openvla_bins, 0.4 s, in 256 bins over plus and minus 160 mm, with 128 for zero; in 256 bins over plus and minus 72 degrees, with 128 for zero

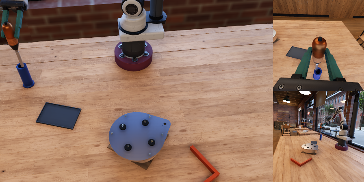R -441 -198 1052, -5 98 -17, -100 -5 3, 35. Camera 954, 0 -64 -77

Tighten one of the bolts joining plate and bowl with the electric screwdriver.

182 152 101 128 116 113 81
